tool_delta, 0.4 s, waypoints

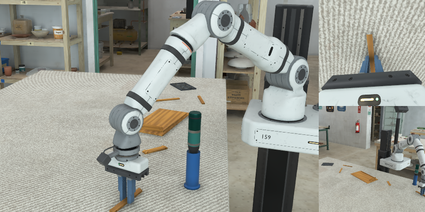R -80 562 968, 0 100 0, -86 0 51, 14. Base. Camera 1335, 0 30 95, 100 -1 0

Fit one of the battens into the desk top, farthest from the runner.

R481506475500498510497 B500500500
